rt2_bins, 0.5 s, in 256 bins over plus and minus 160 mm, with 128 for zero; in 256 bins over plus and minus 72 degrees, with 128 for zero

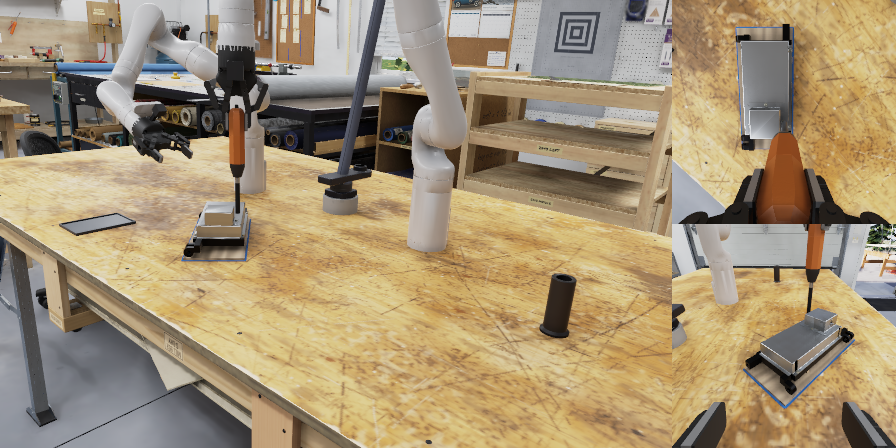R 349 -285 910, -4 92 -39, 100 5 0, 85. L 400 43 1049, 0 0 -100, -75 67 0, 32. Camera 1137 976 1203, -72 -62 -31, -67 74 5

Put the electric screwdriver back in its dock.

0 128 128 128 128 128 128 0 132 149 156 128 128 136 254
